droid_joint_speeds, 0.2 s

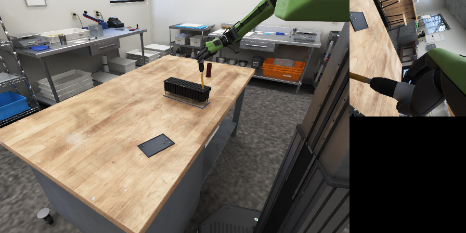R joints -37 68 60 54 8, 336 -574 288, 68 -16 -71, 46 86 24, 27, tips 16 25 124, 24 69 125, 6 67 125, -10 43 56. Torso joints 938. Base. Camera 260 526 606, 17 -82 -54, -98 -20 0

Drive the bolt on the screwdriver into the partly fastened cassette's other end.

[0.07, -0.03, 0.12, -0.05, -0.87, 0.87, 0.000, 0.000, 0.000, 0.000, 0.000, 0.000, 0.000, 0.000, 0.000, 0.000, 0.000, 0.000, -0.003, 0.000, 0.000, 0.00]
